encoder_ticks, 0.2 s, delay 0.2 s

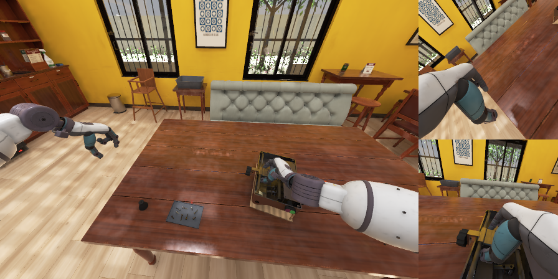R joints 73 71 -75 126 6 -55 115, 664 -274 96, 37 34 -86, 87 -44 20, 37, tips 22 18 153, 21 97 155, 8 53 93. L joints 69 76 -40 104 83 -58 -3, 698 470 225, 0 0 -100, -91 42 -1, 36, tips 21 -19 153, 21 -97 155, 9 -55 92. Torso joints 449. Base. Head 0 38. Camera 217 0 658, 79 0 -62, 0 -100 0
2874,2858,1197,3486,2121,1423,3361,37,22,18,153,21,97,155,8,53,93,2833,2918,1588,3227,2994,1385,2013,36,21,-19,153,21,-97,155,9,-55,92,449,0,0,2048,2048,2481

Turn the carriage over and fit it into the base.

2876,2871,1204,3498,2131,1423,3358,37,21,19,153,21,97,155,8,54,94,2833,2919,1588,3227,2994,1385,2013,36,22,-18,153,21,-98,155,9,-54,93,449,0,0,2048,2047,2482
